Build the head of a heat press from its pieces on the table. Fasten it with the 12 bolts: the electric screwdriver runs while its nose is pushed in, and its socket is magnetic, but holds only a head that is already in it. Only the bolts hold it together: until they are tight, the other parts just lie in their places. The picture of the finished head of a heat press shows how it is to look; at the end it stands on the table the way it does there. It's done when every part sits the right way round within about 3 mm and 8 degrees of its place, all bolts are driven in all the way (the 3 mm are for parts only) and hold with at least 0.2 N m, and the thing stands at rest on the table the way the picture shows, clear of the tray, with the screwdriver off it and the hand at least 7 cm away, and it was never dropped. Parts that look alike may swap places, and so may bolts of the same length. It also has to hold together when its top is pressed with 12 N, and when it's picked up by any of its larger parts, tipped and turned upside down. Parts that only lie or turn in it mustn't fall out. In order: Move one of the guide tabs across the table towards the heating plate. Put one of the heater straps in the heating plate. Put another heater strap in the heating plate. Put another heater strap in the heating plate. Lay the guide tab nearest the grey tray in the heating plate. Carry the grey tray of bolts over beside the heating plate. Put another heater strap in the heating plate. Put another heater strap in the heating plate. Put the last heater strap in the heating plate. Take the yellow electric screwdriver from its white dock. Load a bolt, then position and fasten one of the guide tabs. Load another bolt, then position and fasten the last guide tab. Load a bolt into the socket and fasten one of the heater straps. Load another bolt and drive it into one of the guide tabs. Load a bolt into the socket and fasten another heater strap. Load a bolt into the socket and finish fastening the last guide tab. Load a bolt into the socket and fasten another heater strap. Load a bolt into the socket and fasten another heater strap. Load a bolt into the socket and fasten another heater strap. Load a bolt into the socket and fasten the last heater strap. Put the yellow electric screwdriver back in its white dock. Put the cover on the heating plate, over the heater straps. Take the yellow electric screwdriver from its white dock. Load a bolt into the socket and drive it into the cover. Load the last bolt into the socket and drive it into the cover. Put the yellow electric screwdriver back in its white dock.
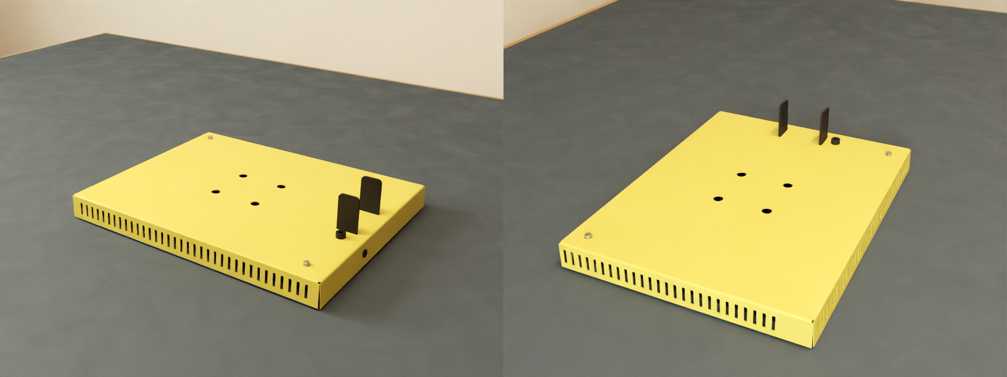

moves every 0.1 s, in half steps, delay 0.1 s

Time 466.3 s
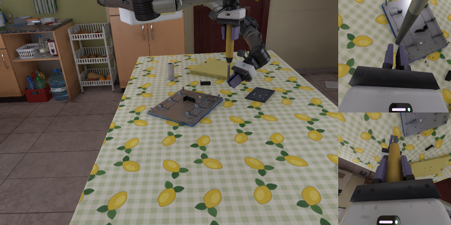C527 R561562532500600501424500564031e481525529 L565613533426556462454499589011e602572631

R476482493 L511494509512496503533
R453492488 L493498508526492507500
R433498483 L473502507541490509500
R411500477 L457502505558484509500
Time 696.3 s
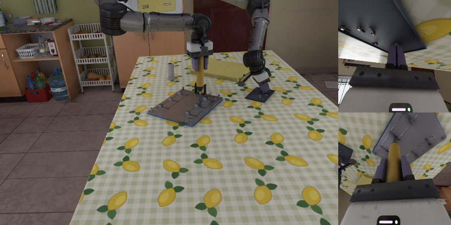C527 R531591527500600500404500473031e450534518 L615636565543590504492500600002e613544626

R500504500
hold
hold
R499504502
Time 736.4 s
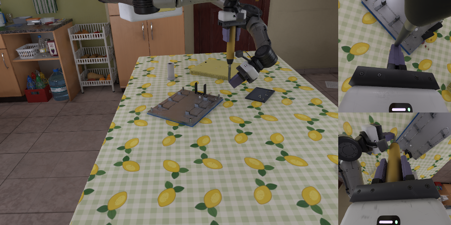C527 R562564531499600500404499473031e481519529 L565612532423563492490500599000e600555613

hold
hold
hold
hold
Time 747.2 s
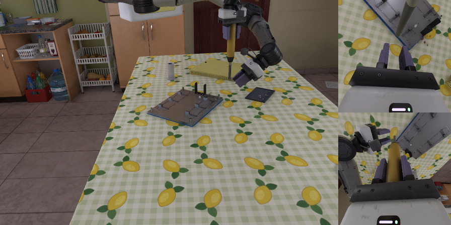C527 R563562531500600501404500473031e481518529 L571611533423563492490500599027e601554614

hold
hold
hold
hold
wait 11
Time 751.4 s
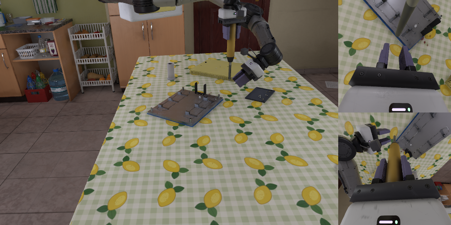C527 R563562531500600501404500473031e481518529 L571611533423563492490500599027e601554614

hold
hold
hold
hold
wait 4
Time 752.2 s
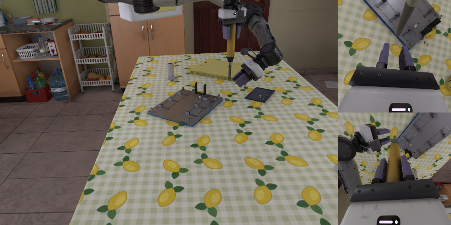C527 R563562531500600501404500473031e481518529 L571611533423563492490500599027e601554614

hold
hold
hold
hold
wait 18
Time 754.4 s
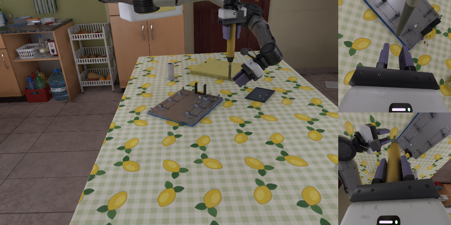C527 R563562531500600501404500473031e481518529 L571611533423563492490500599027e601554614

hold
hold
hold
hold
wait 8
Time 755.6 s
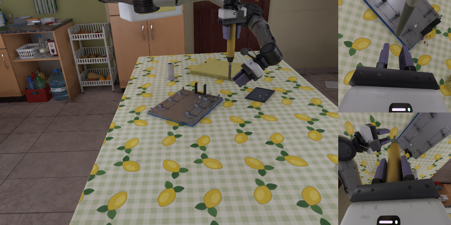C527 R563562531500600501404500473031e481518529 L571611533423563492490500599027e601554614

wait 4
R500496500 L503500502503500499500
R500492500 L509502508508496498500
R500486500 L518506516517492491497
R498484503 L534512525531486484507
R494488510 L550518537543480475500
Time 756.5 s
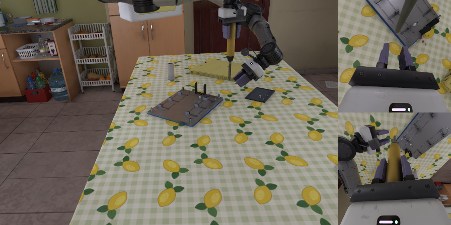C527 R562561531500600501404500473031e481518529 L572611534425566494487494599027e602553614

R484500523 L567524552555472468500e525462508
R470512538 L577526563560464459500
R455522555499500502500 L582528566561458453500
R442526568 L581528563557454448500
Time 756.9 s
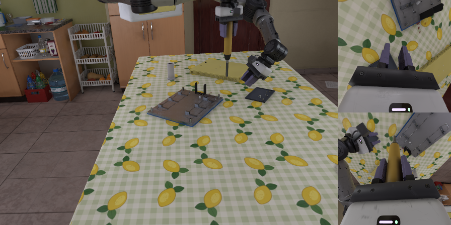C527 R559561536500600501404500473031e478519527 L585616545441581508463465586024e607547616

R435532577e460520481 L582528561555452444500
R430534581 L584526562548450440500
R431534582 L584524558540450438500
R435538580 L580524558535452439500e507482500
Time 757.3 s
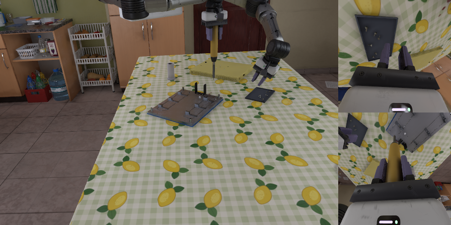C527 R548566549500600500404500473031e470523523 L600621556466591525428458555024e610540618

R444538569 L569522551527456444500
R457542551 L557524541517464452500
R470550534 L541526529510476464500
R482556522 L525528520507484476500
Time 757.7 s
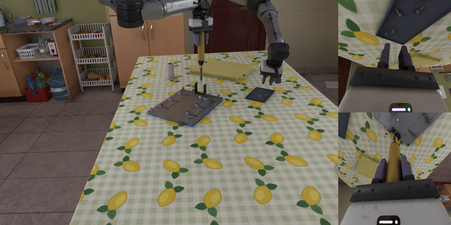C527 R534575565500600500404500473031e466530522 L617626569497592539402489516024e611538618

R489554510 L511522509
R496546502 L503512502500498496500
R501530498 L501504498
R503516499
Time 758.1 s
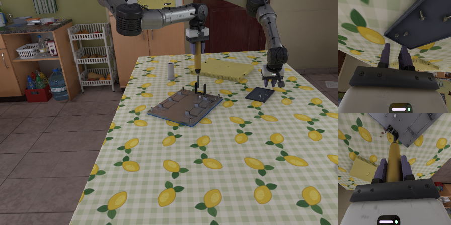C527 R532587568499600500404499473031e464537523 L621631572504591542400500509024e610540617

R502506501
R500500500
hold
hold
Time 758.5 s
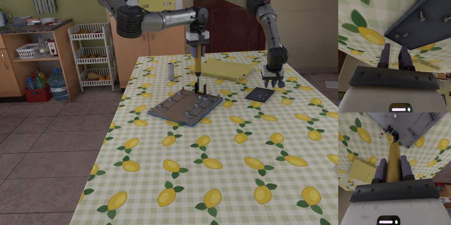C527 R532589568499600500404499473031e464538524 L621631572504591542400500509024e610540617

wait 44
L500502500500500500484
R502500501 L501506498
R502502501 L501508498
R502502501 L501508498
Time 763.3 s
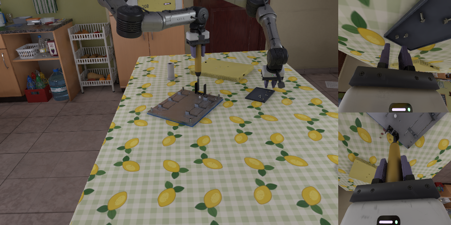C527 R532589568499600500404499473031e464538524 L621631572504591542400500509024e610541617

R500502500e503494499 L500508500
R500504500 L498510499
R497504501 L498510499
R497506501 L499508497
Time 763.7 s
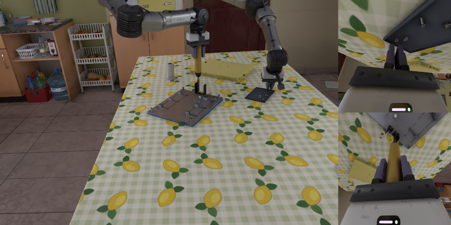C527 R532590569499600500404500473031e465538524 L621633571504591542400500509006e609542617

R498504499 L501508498
R501502498 L500508500
R502502501499500502500 L500508500
R500502504 L500506500
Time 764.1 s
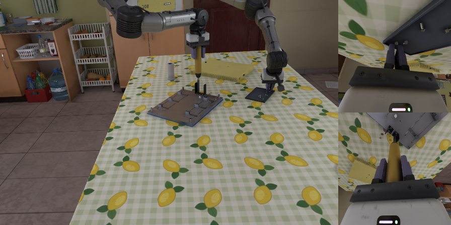C527 R532591568500600501404500473031e464539524 L621635571504591542400500509006e608544616

L502506501
R496504502
R496504500 L500504500500500500494
R496502495
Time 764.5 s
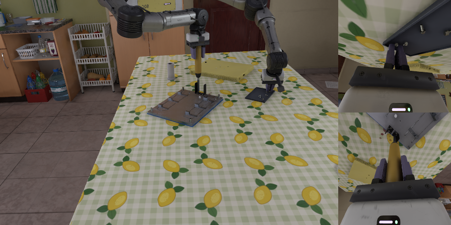C527 R532591569500600499404500473031e465538524 L621636571504591542400500509007e608544616

R499502495
R503504499
hold
R498504503
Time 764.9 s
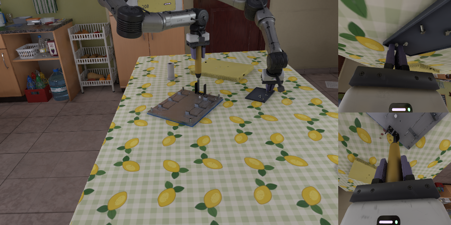C527 R532591569499600500404499473031e464539524 L621636571504591542400500509007e608544616

hold
R497506501
hold
R498506499
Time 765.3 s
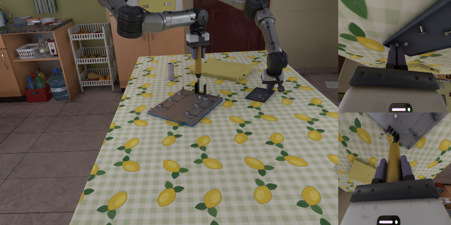C527 R532592569500600500404499473031e465539524 L621636571504591542400500509002e607544616

hold
hold
hold
hold
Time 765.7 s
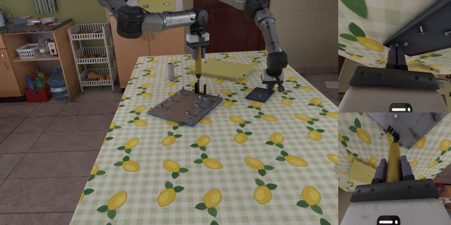C527 R532592569500600500404500473031e465539524 L621636571504591542400500509002e608544616

hold
hold
hold
hold
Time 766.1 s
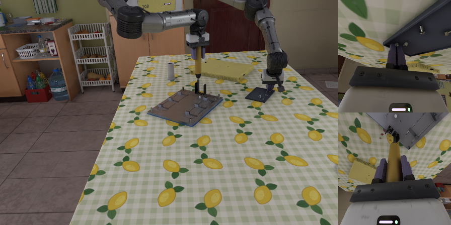C527 R532592569500600500404500473031e464539524 L621636571504591542400500509002e608544616

hold
hold
hold
hold
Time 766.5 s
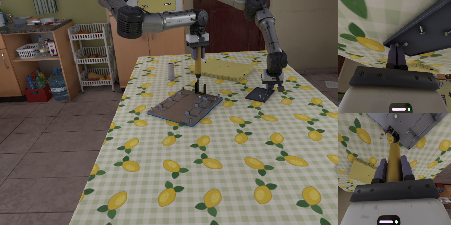C527 R532592569500600500404500473031e465539524 L621636571504591542400500509002e608544616

hold
hold
hold
hold
